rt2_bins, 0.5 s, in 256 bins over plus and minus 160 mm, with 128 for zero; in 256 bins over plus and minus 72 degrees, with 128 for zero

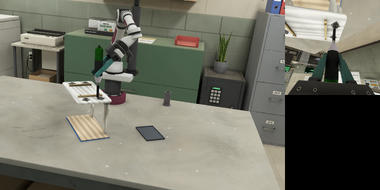R 527 62 311, 46 -55 -70, 77 64 1, 35. Camera 1778 473 669, -94 -15 -32, -19 98 9

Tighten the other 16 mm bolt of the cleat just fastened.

0 128 128 123 128 128 128 174
